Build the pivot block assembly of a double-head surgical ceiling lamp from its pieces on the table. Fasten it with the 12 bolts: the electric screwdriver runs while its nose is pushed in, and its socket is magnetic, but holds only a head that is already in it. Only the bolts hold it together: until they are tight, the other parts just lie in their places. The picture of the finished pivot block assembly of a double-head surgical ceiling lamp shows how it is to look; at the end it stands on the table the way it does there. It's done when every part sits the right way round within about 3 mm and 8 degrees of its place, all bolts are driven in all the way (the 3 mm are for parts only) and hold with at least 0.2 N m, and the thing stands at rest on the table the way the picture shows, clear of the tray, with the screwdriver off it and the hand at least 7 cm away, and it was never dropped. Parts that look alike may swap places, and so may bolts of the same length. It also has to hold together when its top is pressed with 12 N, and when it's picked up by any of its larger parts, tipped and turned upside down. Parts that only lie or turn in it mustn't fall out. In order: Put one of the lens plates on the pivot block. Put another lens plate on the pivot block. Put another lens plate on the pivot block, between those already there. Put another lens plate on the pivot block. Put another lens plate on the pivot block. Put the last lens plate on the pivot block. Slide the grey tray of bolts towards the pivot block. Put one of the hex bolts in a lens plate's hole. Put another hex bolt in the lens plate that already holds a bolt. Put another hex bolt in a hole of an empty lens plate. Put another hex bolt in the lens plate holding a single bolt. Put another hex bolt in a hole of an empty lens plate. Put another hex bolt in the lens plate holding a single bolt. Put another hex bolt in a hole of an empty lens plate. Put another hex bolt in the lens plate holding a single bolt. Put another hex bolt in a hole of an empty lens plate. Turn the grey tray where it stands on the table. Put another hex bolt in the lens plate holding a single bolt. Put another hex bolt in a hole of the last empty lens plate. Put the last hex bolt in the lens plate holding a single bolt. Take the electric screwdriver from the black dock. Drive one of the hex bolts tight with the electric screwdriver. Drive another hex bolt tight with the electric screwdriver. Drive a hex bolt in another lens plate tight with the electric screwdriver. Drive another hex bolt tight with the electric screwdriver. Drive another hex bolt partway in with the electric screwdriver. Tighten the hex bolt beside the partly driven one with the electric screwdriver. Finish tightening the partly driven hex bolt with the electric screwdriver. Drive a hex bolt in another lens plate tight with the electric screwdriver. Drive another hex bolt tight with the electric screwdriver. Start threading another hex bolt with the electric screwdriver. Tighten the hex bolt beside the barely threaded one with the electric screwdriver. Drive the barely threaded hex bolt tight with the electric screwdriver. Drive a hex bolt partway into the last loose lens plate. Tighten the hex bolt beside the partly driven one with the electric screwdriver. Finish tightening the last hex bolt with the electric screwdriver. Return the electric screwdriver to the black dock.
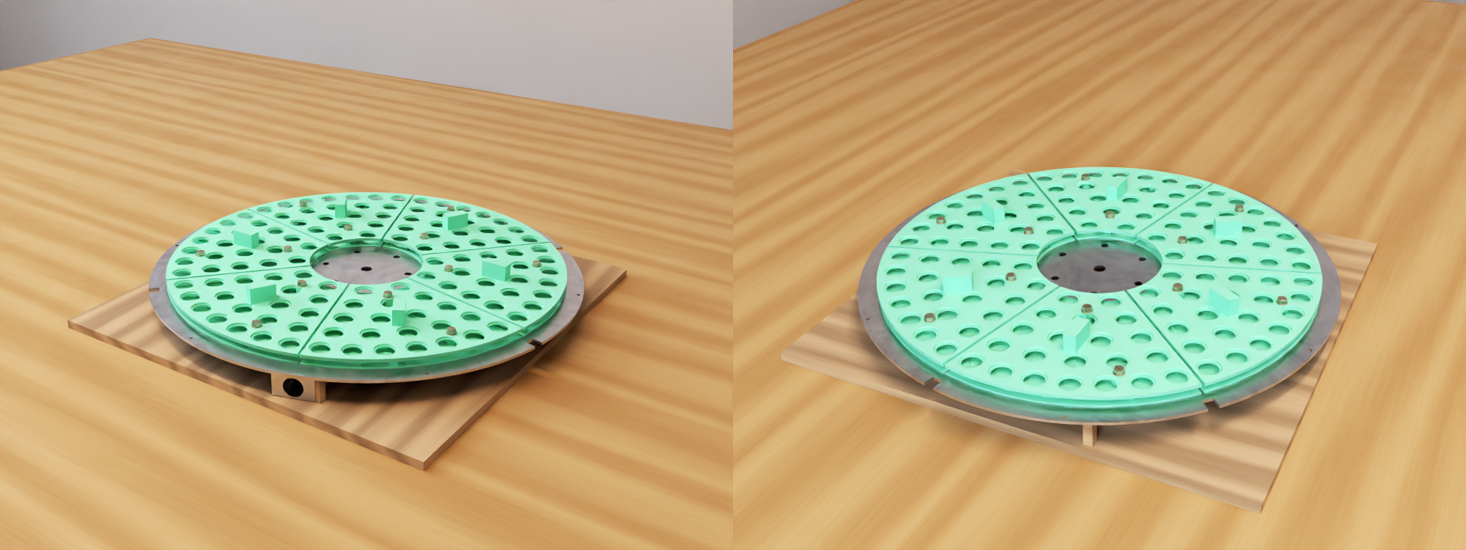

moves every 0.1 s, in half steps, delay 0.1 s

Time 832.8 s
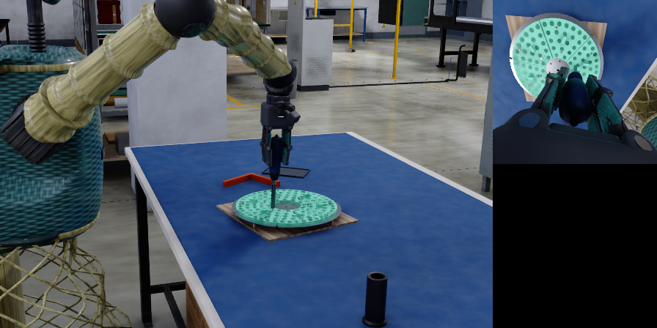C516 R519615671496600502404497472034e470513571

R497500501501500498500
R495498501499500497500
R493496500500500496500
R494496503500500496500
R495496501499500497500
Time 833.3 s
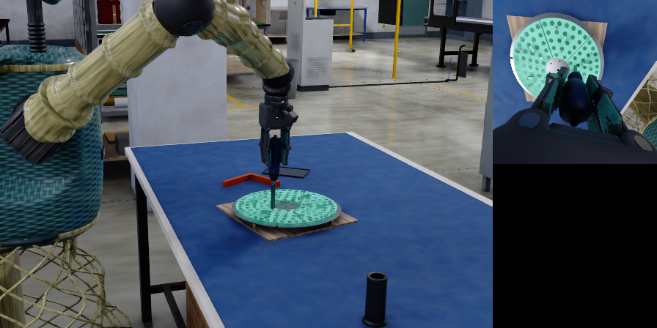C516 R518615671499600502404500472034e469512571

hold
R497498501
hold
hold
hold
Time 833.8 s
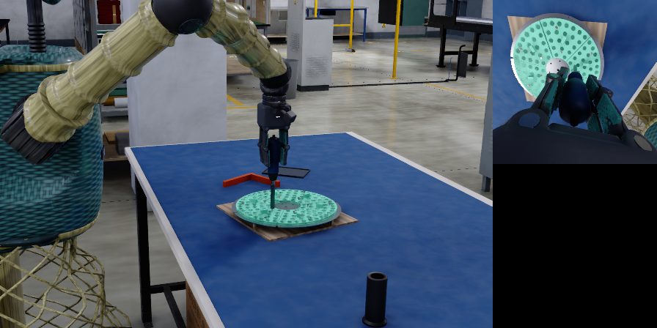C516 R518615671500600501404500472034e468511571

hold
hold
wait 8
R500498500
R500500500
R499500502
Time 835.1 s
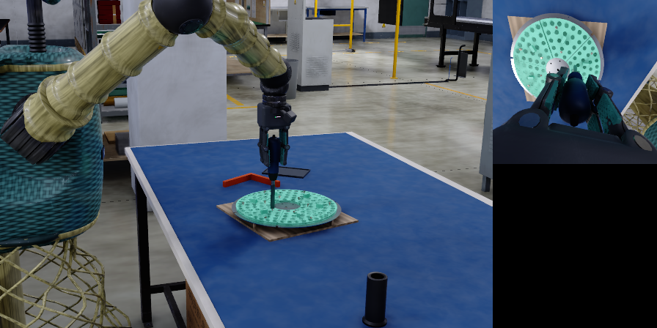C516 R518616671500600502404500472034e468511571

R499500502
hold
R497500501
hold
R497502501
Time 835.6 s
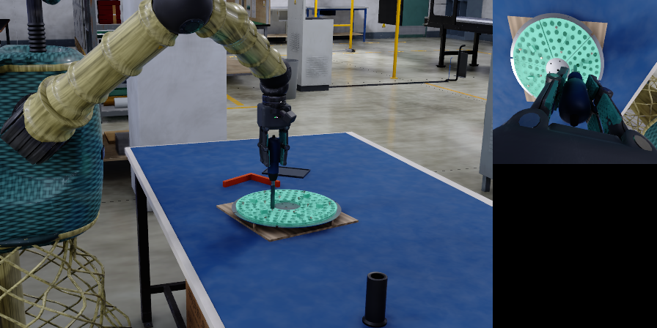C516 R518616671500600501404500472034e468511571

R499504502
R500508500
R500508500
hold
hold
